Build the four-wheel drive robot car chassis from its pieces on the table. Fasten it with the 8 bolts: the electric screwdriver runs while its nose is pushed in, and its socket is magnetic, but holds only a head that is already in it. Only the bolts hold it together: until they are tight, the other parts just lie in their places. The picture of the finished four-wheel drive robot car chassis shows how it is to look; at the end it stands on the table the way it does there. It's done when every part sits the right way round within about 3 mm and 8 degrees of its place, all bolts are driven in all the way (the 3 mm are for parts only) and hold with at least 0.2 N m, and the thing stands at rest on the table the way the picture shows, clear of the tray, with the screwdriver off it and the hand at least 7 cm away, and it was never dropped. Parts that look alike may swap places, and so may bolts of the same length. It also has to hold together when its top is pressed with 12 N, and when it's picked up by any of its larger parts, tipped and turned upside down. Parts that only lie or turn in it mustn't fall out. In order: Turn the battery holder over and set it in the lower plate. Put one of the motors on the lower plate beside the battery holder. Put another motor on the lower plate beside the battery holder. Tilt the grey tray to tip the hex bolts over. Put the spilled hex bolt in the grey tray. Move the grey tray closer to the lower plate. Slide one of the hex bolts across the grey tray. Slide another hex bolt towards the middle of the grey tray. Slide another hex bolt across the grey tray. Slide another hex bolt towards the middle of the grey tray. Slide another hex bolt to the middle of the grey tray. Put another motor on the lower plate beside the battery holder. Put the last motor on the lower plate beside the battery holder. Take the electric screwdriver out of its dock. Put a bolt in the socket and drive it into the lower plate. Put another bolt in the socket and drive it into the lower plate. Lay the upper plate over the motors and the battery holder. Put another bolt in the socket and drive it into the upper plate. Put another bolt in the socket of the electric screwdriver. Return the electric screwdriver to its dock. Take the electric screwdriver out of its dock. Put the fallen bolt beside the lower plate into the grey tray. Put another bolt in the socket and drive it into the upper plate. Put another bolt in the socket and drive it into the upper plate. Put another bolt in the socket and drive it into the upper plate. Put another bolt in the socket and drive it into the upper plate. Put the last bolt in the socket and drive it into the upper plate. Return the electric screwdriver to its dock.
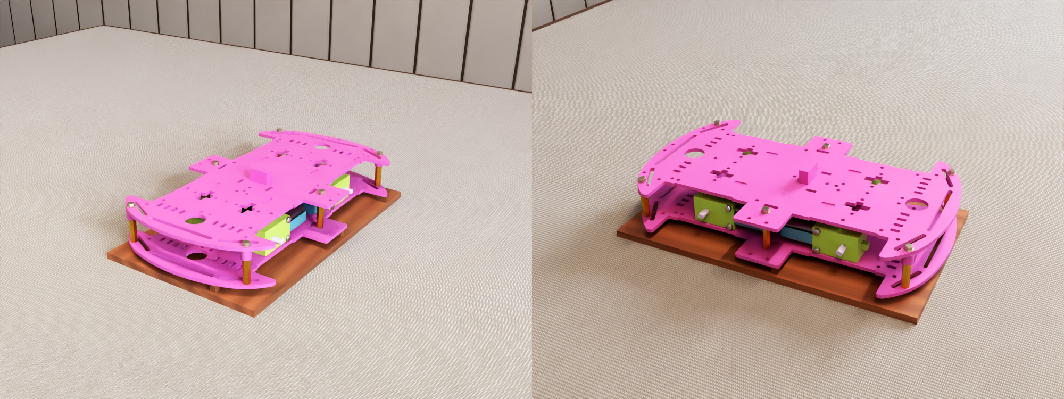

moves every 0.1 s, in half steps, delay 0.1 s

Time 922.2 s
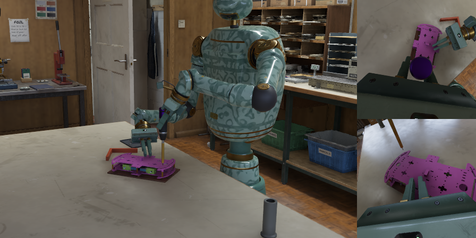C513 R471640687520556420403498475011e513611780 L486602655450585519536500593031e572564605

L500498500
hold
hold
hold
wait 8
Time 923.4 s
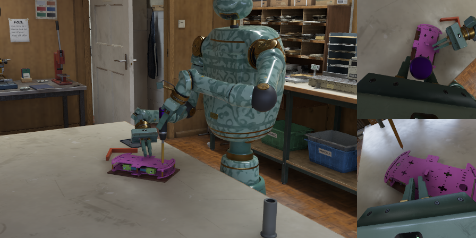C513 R471640687520556420403498475011e513611780 L486603655450585519536500593031e572564605

hold
hold
hold
hold
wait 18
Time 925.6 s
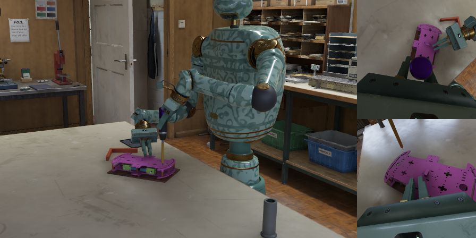C513 R471640687520556420403498475011e513611780 L486603655450585519536500593031e572564605

hold
hold
hold
hold
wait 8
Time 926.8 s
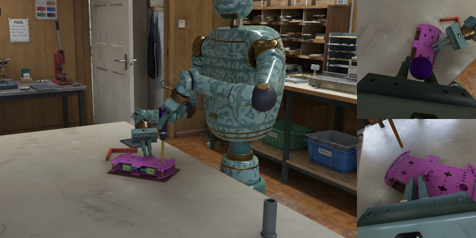C513 R471640687520556420403498475011e513611780 L486603655450585519536500593031e572564605

hold
hold
hold
hold
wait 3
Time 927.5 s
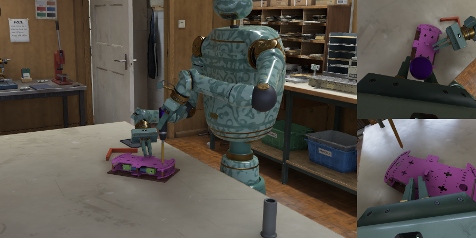C513 R471640687520556420403498475011e513611780 L486603655450585519536500593031e572564605

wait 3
R500502500 L502502500
R500506500 L502508500
R500508498 L502510500
R500508498 L502510502
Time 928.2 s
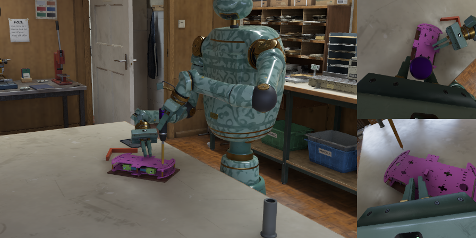C513 R471641686520556420403499475011e513611779 L486604654450585519536500593031e572565605

R500506500 L502508502
L502504500
L500502500
hold
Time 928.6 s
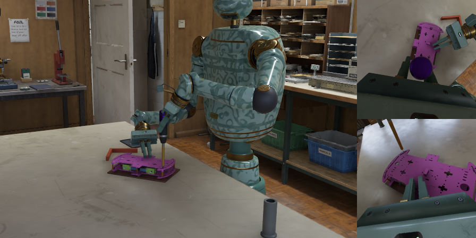C513 R471641686520556419403498475011e513611779 L486606654450585519536500593031e573566605

hold
hold
hold
hold
hold
L500498500
hold
hold
hold
hold
L500500500
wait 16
L498502498
hold
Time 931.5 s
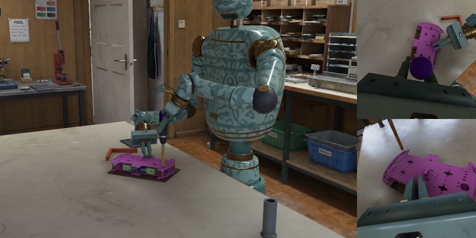C513 R471642686520556419403498475011e513611779 L486606654451585519536500593031e572566605

L498500498
L499500496
hold
L498500498
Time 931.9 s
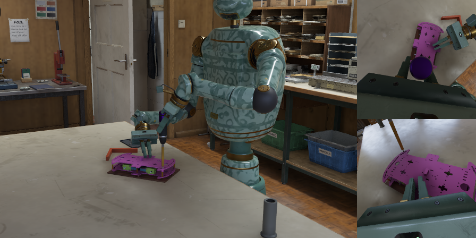C513 R471642686520556419403498475011e513611779 L486606654450585519536500593031e573566605

L498500498498500500500
hold
L500502502
hold
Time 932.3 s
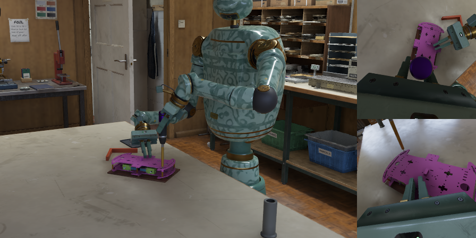C513 R471642686520556419403498475011e513611779 L486606654450585519536500593031e572566605

L501500504
hold
L501502504
L501500504
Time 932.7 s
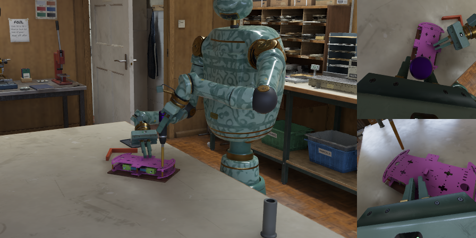C513 R471642686520556419403498475011e513611779 L486606654450585518536501593031e572566606

hold
L500502502
L502500498
L502498498
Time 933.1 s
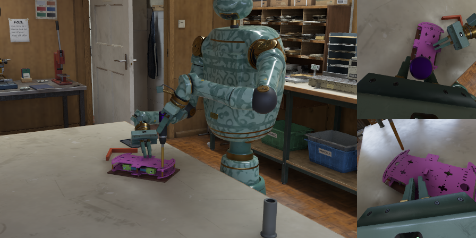C513 R471642686520556419403498475011e513611779 L486607654450585519536501593031e572566606

hold
L500500498
L500502498
L499502496
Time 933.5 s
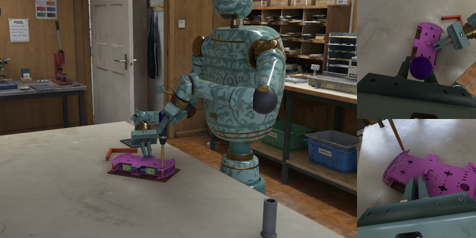C513 R471642686520556419403498475011e513611779 L486607654450585519536500593031e573567606

L500502498
L502502500
L502502502
L500504502
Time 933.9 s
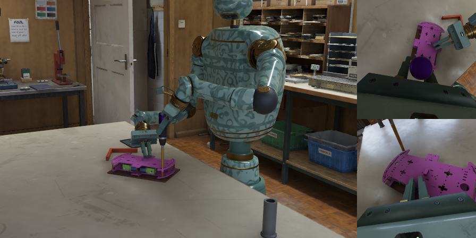C513 R471642686520556419403498475011e513611779 L486608654450585519536500593031e573567606

hold
L500504500
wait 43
L500506500
L500508500
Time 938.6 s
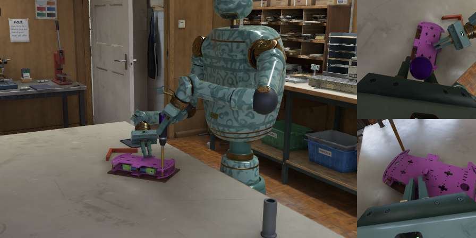C513 R471642686520556419403498475011e513611779 L486608654450585519536500593031e573567606

L500508500
L500508500
L500508500
L500510500
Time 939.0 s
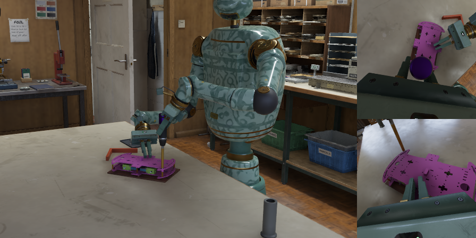C513 R471642686520556419403498475011e513611779 L486608654450585519536500593031e573567606

hold
hold
L500510500
hold
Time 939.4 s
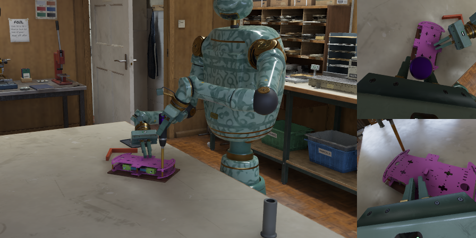C513 R471642686520556419403498475011e513611779 L486609654450585519536500593031e573567606

hold
L500510500
hold
hold
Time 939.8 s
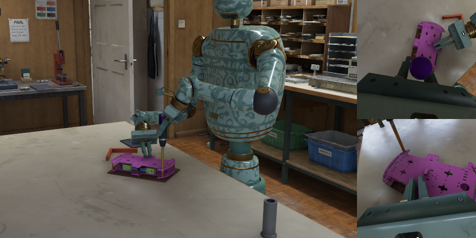C513 R471641686520556419403498475011e513611779 L486609654450585519536500593031e573568606

L500510500
hold
L500510500
hold
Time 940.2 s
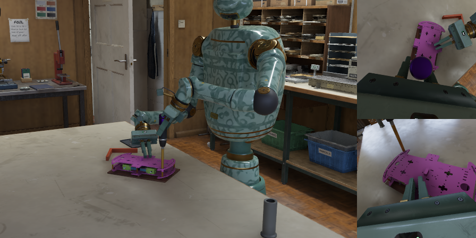C513 R471642686520556419403498475011e513611779 L486609654450584519536500593031e573568606

L500510500
hold
L500510500
hold
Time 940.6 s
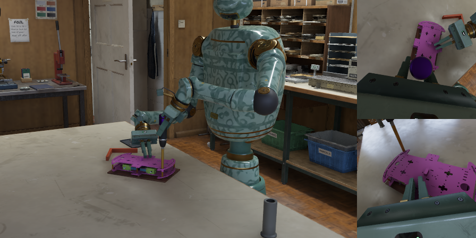C513 R471642686520556419403498475011e513611779 L486609654450584519536500593031e573568606

L500512500
hold
L500510500
hold
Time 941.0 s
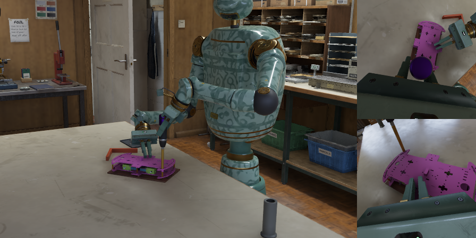C513 R471641686520556419403498475011e513611779 L486609654450584519536501593031e573568606

hold
hold
hold
hold
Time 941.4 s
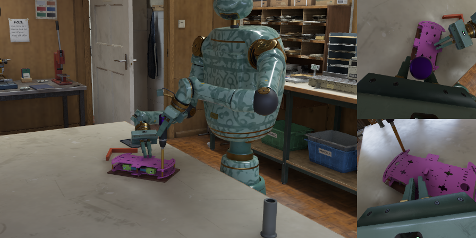C513 R471642686520556419403498475011e513611779 L486610654450584519536500593031e573568606

hold
hold
hold
hold
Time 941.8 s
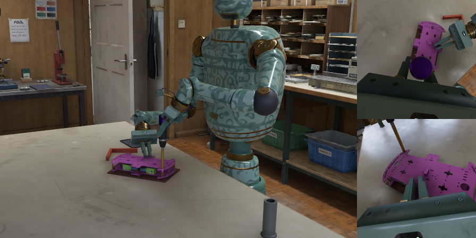C513 R471641686520556419403498475011e513611779 L486610654450584519536501593031e573568606

hold
L500510500
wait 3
L500512500
hold
hold
L500510498
hold
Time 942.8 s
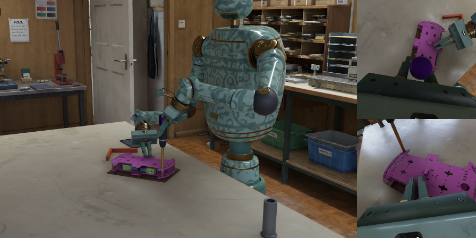C513 R471641686520556419403498475011e513611779 L486610654450584519536500593031e573568606

hold
L502510500
hold
hold
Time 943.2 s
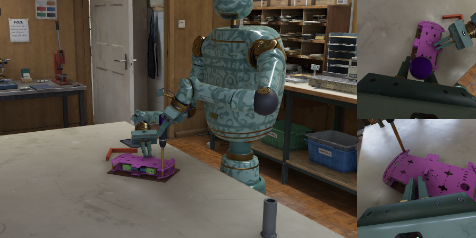C513 R471641686520556419403498475011e513611779 L486610654450584519536500593031e573568606

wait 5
L500508500
L500504500
L500500500
L500498500
L502496500
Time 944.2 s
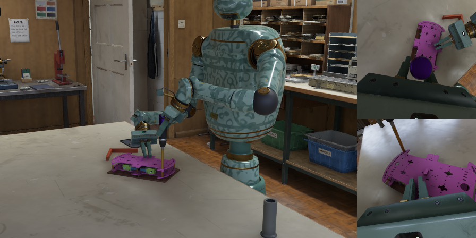C513 R471641686520556419403498475011e513611779 L486609654450584519536500593031e573567606

L502492500
L502486500
L502478500
L502476502
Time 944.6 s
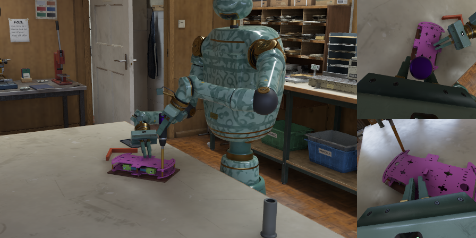C513 R471641686520556419403498475011e513611779 L486606654450585519536500593031e573566605

L500478502
L500478500
L500482500
hold
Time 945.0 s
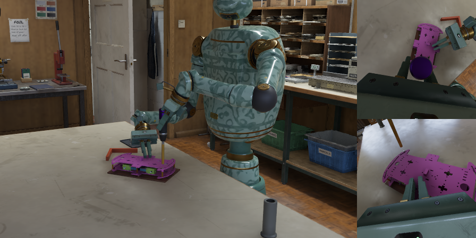C513 R471642686520556419403498475011e513611779 L486602654450585519536500593031e572564605

hold
L502498500
hold
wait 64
R500500502 L499498506502496500500
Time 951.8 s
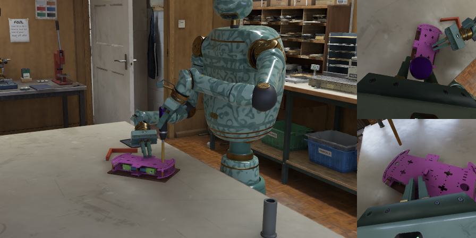C513 R471642686520556419403498475011e513611779 L486602654450585519536500593031e572564605

R501482506 L493496523506484499500
R497468519504500501500e498498514 L489496544512470496500
R491480550513500504500 L485496563517458493500
R484498579521498507500 L483496571519450495500
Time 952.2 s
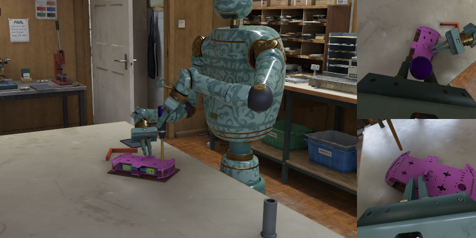C513 R470637689519558421403498475011e512610783 L484602661450585516519493598031e564566608

R482508592525496506500 L483496573521448495500
R479512598525496506500e481488562 L483496573523448494500
R479514600526496508500 L483496573521448493500
R479516600528496508500 L483496575521448493500
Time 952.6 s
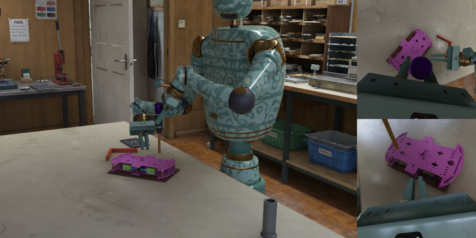C513 R465640712516575436404497473011e508608797 L480601680449586509475476594031e550570618

R477518603527498506500 L483496575521448495500
R477516603525498506500e490478554 L482494569519450495500
R479512598526496508500 L488494554516462496500
R479510598528496508500 L494496537512474496500
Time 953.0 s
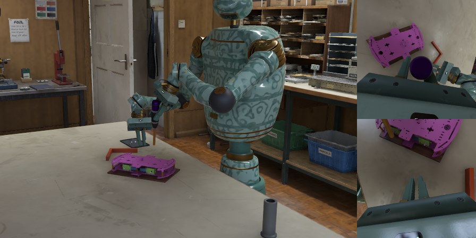C513 R461643732513586450404498471011e506603810 L476601694451587503445466577031e537571631

R478508596528496508500 L499498518506488499500
R478508594527496506500e493474544
R478508596527498506500
R479510598526498508500
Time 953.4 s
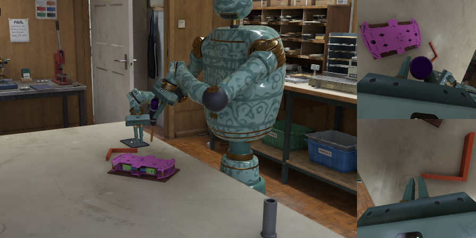C513 R455645756508595471405499468011e504596821 L475601698451587502439464570031e535571633

R477512601526496508500e502474538
R477512601528496508500
R478510594526498508500
R481506586523498507500
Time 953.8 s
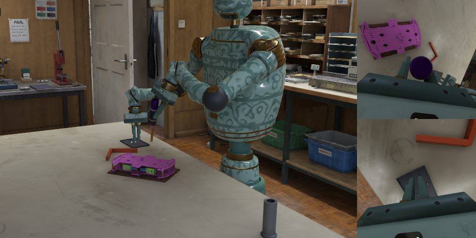C513 R450648778502600490406499465011e504590829 L475601698451587502439464571031e535571633

R486504565519498505500e502488516
R490502542513500504500
R497500521506500501500
R501500506
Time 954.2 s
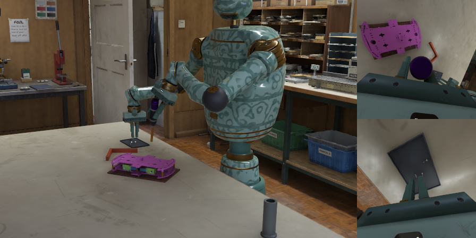C513 R448649788500600500406500465011e505588832 L475601698451587502439464571031e535571633

hold
hold
hold
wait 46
R500502500500498500500
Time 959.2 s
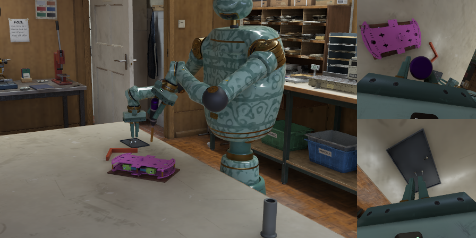C513 R448649788500600501407500464011e505588832 L475601698451587502439464571031e535571633

R500516500500488500500
R500526502500480500500
R500522502500486502500
R500514502500494502500
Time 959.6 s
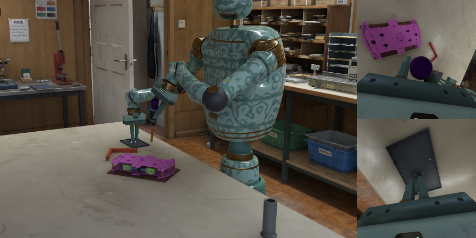C513 R448653789500600501411500455011e505590831 L475601698451587502439464571031e535571633

R500512500
R500512498
hold
hold
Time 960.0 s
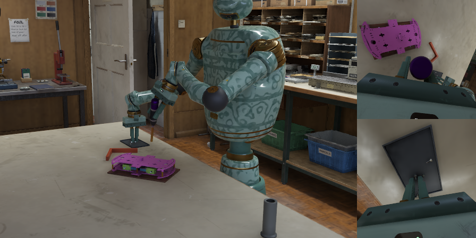C513 R447655789500600501411500455011e506590830 L475601698451587502439464571031e535571633

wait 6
R502500500
R500498500500500500497
hold
hold
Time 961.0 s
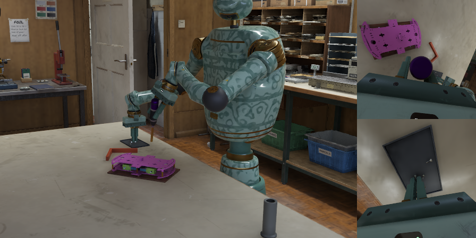C513 R447655789500600501411500454005e505590830 L475601698451587502439464571031e535571633

R504498497
R503498493
R503500495
R504500497
